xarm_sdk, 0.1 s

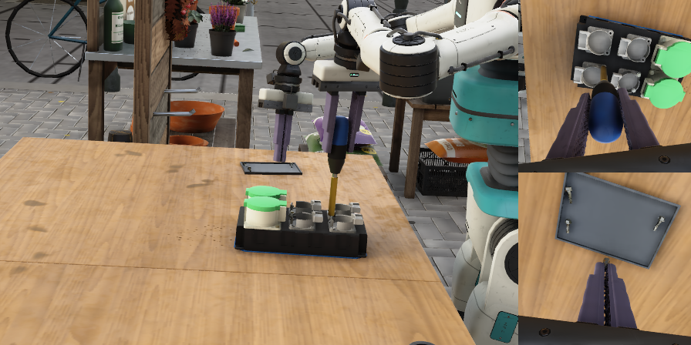R 514 -298 809, 2 19 -98, -91 -41 -10, 3. L 364 141 960, 6 -12 -99, 91 42 0, 36. Base. Camera 337 1789 1363, 10 -96 -27, -99 -12 6
right.set_servo_cartesian([513.7, -297.5, 809.2, -174.2, 9.5, -65.0])
right.set_gripper_position(18)
left.set_servo_cartesian([363.8, 141.5, 959.8, 179.7, 7.9, 114.9])
left.set_gripper_position(238)
base.move(0.0, 0.0, 0.0)

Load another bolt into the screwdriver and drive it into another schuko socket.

right.set_servo_cartesian([510.4, -274.5, 817.2, -167.9, 8.6, -57.3])
right.set_gripper_position(0)
left.set_servo_cartesian([361.7, 141.2, 953.3, 180.4, 7.5, 115.0])
left.set_gripper_position(174)
base.move(0.0, -0.1, 0.0)
